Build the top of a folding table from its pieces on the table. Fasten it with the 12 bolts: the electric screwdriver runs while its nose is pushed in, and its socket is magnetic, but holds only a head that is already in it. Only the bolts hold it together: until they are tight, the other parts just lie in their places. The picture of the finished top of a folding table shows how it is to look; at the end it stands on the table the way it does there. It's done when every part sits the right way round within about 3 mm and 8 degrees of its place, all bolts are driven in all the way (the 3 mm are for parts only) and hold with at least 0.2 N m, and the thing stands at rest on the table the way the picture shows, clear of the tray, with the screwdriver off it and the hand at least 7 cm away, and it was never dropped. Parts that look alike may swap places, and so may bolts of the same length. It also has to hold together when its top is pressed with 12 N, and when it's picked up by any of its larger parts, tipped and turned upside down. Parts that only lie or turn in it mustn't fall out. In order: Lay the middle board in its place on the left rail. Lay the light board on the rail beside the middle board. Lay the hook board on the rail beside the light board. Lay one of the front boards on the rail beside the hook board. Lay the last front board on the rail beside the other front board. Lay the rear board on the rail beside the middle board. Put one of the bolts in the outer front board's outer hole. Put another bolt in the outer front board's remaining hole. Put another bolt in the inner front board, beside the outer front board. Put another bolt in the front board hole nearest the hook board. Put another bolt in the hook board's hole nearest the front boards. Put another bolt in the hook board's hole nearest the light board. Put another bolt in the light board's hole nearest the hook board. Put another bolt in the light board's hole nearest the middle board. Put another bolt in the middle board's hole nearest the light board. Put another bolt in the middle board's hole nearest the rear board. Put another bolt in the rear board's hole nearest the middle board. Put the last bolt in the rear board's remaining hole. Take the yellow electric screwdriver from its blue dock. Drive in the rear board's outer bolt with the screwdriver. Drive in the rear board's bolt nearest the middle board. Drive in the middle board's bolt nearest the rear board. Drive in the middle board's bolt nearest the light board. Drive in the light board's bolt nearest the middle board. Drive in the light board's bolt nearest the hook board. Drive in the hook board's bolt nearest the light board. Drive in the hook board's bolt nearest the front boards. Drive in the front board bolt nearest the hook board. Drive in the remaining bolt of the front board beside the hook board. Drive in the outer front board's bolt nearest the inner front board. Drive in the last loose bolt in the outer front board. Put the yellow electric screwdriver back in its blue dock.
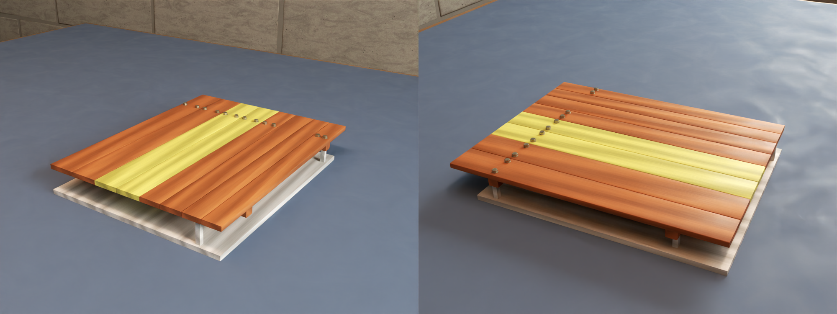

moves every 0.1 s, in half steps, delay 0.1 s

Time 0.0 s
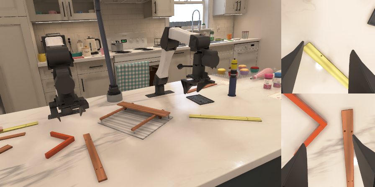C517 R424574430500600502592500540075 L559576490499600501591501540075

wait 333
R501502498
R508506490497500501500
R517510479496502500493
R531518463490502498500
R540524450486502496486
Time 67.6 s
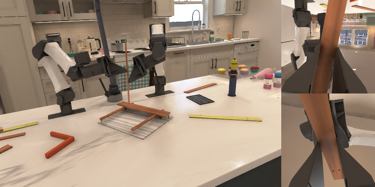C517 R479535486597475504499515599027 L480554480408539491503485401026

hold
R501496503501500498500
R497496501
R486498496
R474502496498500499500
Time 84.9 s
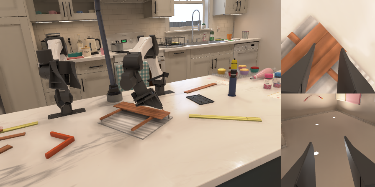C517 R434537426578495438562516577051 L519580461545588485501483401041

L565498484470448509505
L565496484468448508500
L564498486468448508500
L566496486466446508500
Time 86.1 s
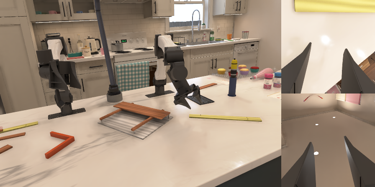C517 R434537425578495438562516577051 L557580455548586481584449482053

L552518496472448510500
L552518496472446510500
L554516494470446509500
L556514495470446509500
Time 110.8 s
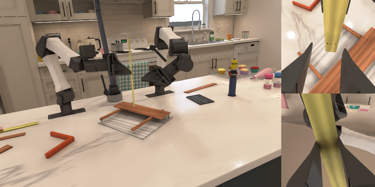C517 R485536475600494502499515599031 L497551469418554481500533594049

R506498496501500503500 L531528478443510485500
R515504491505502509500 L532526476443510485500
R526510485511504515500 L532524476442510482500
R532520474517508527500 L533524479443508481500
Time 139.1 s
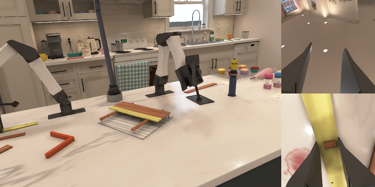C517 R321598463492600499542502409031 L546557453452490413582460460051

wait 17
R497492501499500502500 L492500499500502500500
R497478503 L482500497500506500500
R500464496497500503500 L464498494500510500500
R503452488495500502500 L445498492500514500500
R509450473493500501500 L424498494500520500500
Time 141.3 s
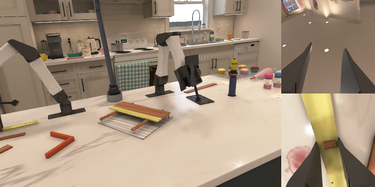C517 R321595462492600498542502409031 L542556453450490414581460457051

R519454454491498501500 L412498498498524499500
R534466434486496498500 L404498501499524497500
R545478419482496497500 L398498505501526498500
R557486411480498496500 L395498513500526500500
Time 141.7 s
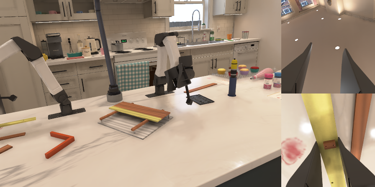C517 R325588454492599492543496410031 L526556452438490423574459446051

R564488408479498493500 L400496517500526500500
R570486410480496492500 L410494519500524500500
R574486416480494490500 L421494517498520499500
R579482420481494488500 L438496513498514499500
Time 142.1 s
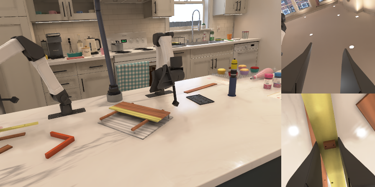C517 R337586437498598479544483412031 L506556454425490435563459434051

R580478423481494488500 L458498508500510500500
R589478427484494487500 L478500506500506500500
R596478431485494485500 L490498502
R599476439485494485500
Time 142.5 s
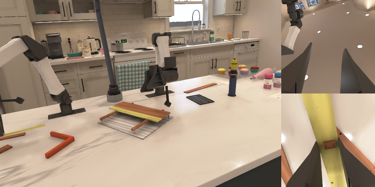C517 R354584422508595469546469417031 L497555456420490441558459429051

R600472446485494483500
R604472452486492481500
R605476457489492480500
R604476463491492481500
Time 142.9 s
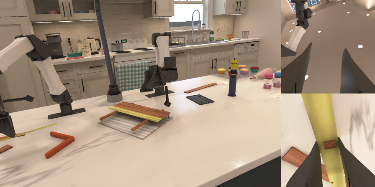C517 R374580412521590463545457422031 L497555456420490441558459429051

R605474472491490479500
R605472481494490478500
R609470487494490478500
R615468494497488477500
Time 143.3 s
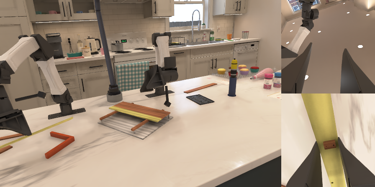C517 R395577406535585461543448426031 L497555456420490441558459429051

R615466500498488478500
R613464504499488476500
R608462506499486476500
R608462512501486477500
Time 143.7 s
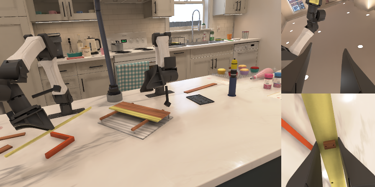C517 R417572406551579464540442429031 L497555456420490441558459429051

R607464519503486477500
R608468527506484476500
R605466533507484477500
R602466540509484478500
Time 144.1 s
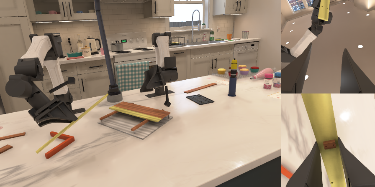C517 R438566410565571473538438431031 L497555456420490441558459429051

R596466546510482480500
R592466555511482479500
R589466563513480479500
R588462569515480480500
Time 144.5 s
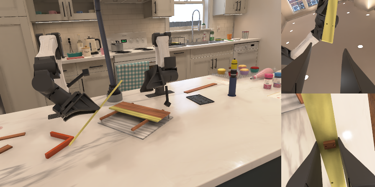C517 R458560420577563486537439430031 L497555456420490441558459429051

R586458575514480482500
R579458576516478483500
R572460582518478484500
R567460584518478484500
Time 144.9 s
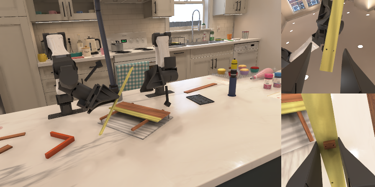C517 R475554434584554504540442429031 L497555456420490441558459429051

R565460588517476485500
R557462587518476488500
R548464578517478490500
R536468560512484492500
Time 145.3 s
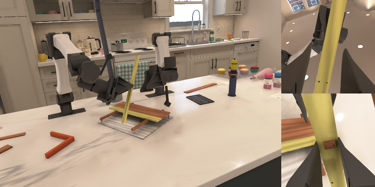C517 R487548450586545523546448428031 L497555456420490441558459429051

R524476542507488494500
R512484524504492495500
hold
hold
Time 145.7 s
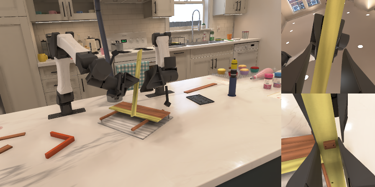C517 R492546459585541533551453428031 L497555456420490441558459429051

hold
R503490503
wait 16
L495502496500500500500
L490504492
L485504485502498501500
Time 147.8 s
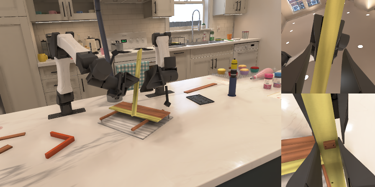C517 R492545460585541534551453428031 L497555456420490441558459429051

L477500482
L472498480499498502500
L472496480
L479498483
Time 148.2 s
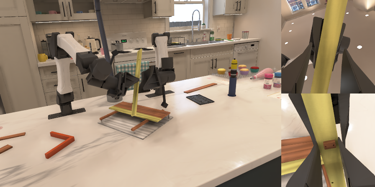C517 R492545460585541534551453428031 L492555453421489440559460430051

L486496488500498500500
L490498492
hold
hold
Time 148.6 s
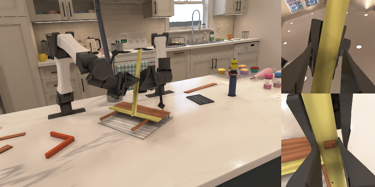C517 R492545460585541534551453428031 L489555451421489439559460430051

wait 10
L500502496500500500475
hold
hold
hold
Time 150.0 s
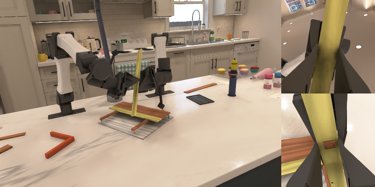C517 R492545460585541534551453428031 L490555451421489439560460430031

hold
hold
L498502499500500500490
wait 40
R502490501499498497518
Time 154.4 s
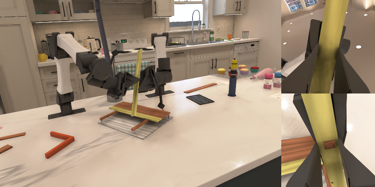C517 R492545460585541534551453428031 L489555451421489439560460430030

hold
hold
hold
R496492500499500497500 L498500499
R485488494498502499500 L500498500
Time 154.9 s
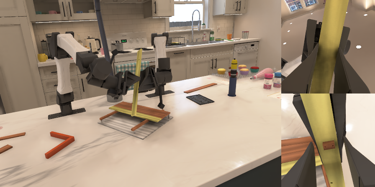C517 R492545459585541534551452428049 L489555451421489439560460430030

R471488486497502501500 L499500497
R456488471497504503500 L494500493498500499500
R448492452490506504500 L492500482498496495500
R446502436482510508500 L488502467499492491500
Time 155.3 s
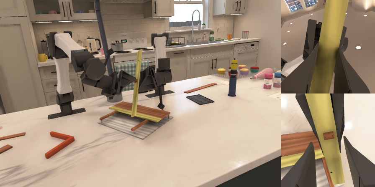C517 R486544455585543531551452428049 L489556450422489439560460430030

R450516423476512510500 L481508451501488483500
R450530412473516513500 L475518440502484475500
R448540407472516514500 L468524437504482465500
R441542408473516517500 L466524440506484459500
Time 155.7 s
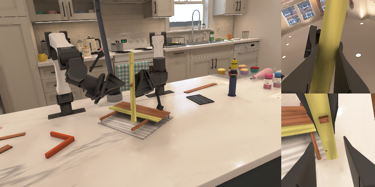C517 R476548440584553515548443433049 L485559440427501432560453435030

R437540411473514519500 L467522449508486456500
R431536415474514520500 L469520461510488454500
R427534420476512520500 L470516474513488453500
R423536420478510521500 L474510485513490453500
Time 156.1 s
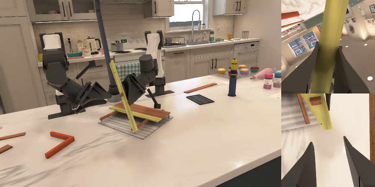C517 R463555422577564496549437439049 L479564431438528427549441436030

R420538426479510524500 L478504495514494452500
R417540433481510525500 L484500506515496448500
R411540439484508524503 L489492517514498445500
R405540441486508524500 L491486527512502444500
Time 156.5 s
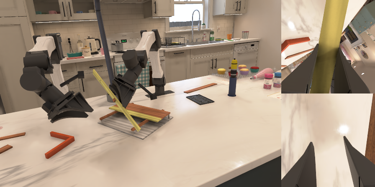C517 R447562408565574481555437445049 L475566432456555429530434431030

R401540446487508525504 L495482533513506443500
R400538454488506528500 L502478538514508441500
R400536459491504527500 L506484542516510442500
R398532464491504527500 L512498544519514445500
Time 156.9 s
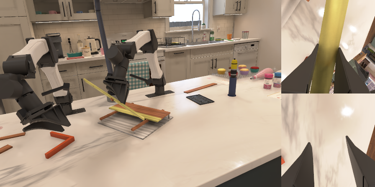C517 R427570398550582471564443448056 L475563439480575437500436423030

R396530468494504526500 L518518540522516448500
R392528473496504526500 L524534536525518450500
R393526477497504527500 L524544532529518451500
R391524485499504528500 L524544532531520452500
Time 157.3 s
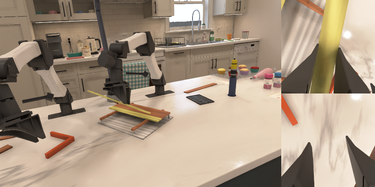C517 R406575391534587465572452449056 L480568448504588453470456415030

R393524492500502526500 L523540533531522452500
R390524498503502525500 L522534535533524453500
R390522504504502526500 L521530528533522457500
R390520509504500526500 L519528521528520464500
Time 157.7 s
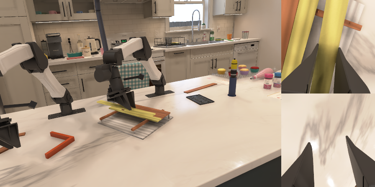C517 R385579390517592465578466448056 L484577455528592471448489415030

R391518513507500525500 L516528513522516472500
R389518517508500523500 L508526506515512480500
R390518519510500524500 L501524498509508489500
R392516525510500524500 L498520495
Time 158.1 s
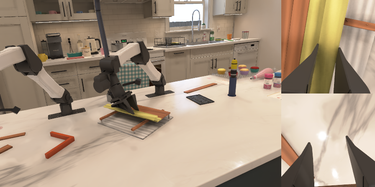C517 R363582392501595468583481447056 L487582457541589481440510421030

R400518526510500522500 L498512495
R412522529512500518500 L494504498499502497500
R433530526510500513500
R455534520508500508500 L499502497
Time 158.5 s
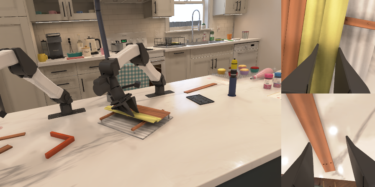C517 R344586397487596474585497447056 L487584457542589481439512421030

R475534513505500504500
R488530508
R496524505
hold
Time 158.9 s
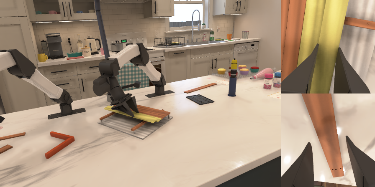C517 R340591399485596476585500447056 L487584457542589481439512421030

hold
R497506503
hold
hold
hold
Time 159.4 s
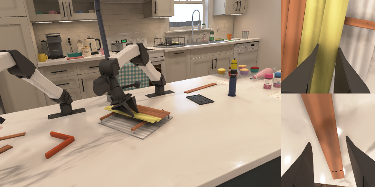C517 R340592399485596476585500447056 L487584457542589481439512421030

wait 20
L500504500500500500500
L499506502502500501500
L494510504
L493512501502500501500
L497514501
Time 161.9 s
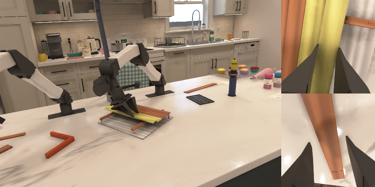C517 R340592399485596477585500447056 L486585457541589482439512421030

L493514501
L495510502
L497510503
hold
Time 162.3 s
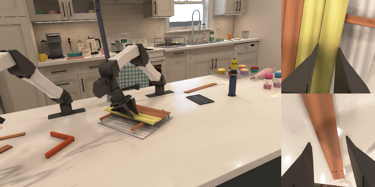C517 R340592399485596477585500447056 L486586457541589482440512421030

hold
hold
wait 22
L497506501502500501514
L497506501502500501506
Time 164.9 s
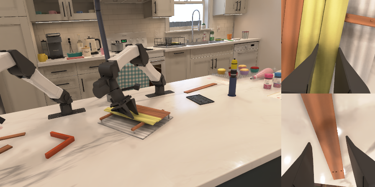C517 R340592399485596477585500447056 L486587457541589483440513421033

L493506501
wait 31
L499500502
L502492501
L500484504500500500500
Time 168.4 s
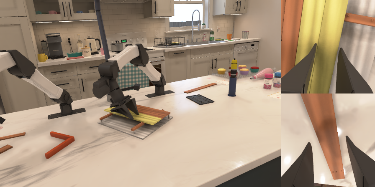C517 R340592399485596477585500447056 L487587457541589483440513421036

L501478509
L502472510
L504470512
L504474512
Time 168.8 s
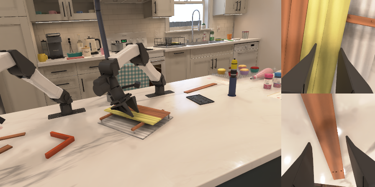C517 R340592399485596477585500447056 L487584458542589483440513421036

L502482512
L502488512
L501492509502500501500
hold
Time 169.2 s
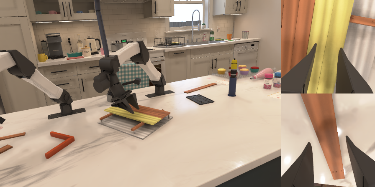C517 R340592399485596477585500447056 L487581460542589483440513421036

hold
hold
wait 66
R499506502
R501510503
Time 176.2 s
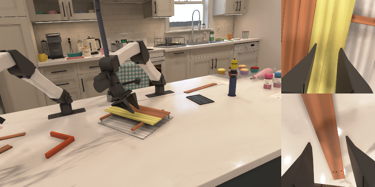C517 R340592399485596477585500447056 L487581460542589484440514421036

R498518504
R497522501
R497518497
R497514497
